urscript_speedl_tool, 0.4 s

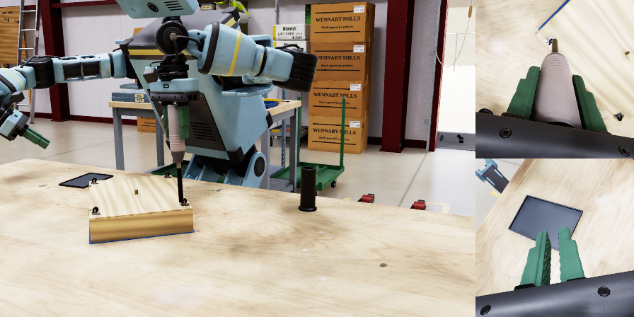R -577 269 1394, 73 63 26, 23 13 -97, 11. L -138 184 1064, 3 100 -4, -78 5 63, 33. Base. Camera 1168, 0 22 97, 100 1 0

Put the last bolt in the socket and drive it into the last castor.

speedl(in_tool([0.000, 0.000, 0.000, 0.00, 0.00, 0.00]), a=5) # right
rq_move(231) # right
speedl(in_tool([0.004, -0.003, 0.010, -0.01, -0.02, -0.02]), a=5) # left
rq_move(254) # left
set_base([0.000, 0.000, 0.000])
